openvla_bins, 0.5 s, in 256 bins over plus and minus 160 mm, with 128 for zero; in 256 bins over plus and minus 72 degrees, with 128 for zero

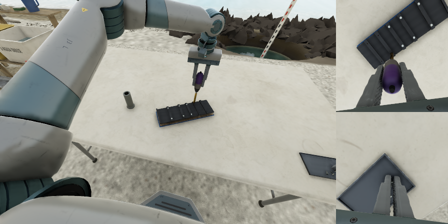R 706 235 531, 0 65 76, 46 68 -57, 6. L 152 -144 644, 1 62 78, -97 -18 15, 33. Base. Head 14 50. Camera 1336, 0 -64 -77

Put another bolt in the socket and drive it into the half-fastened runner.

128 127 129 128 128 128 42 129 130 126 128 128 128 0 128 128 128 128 128
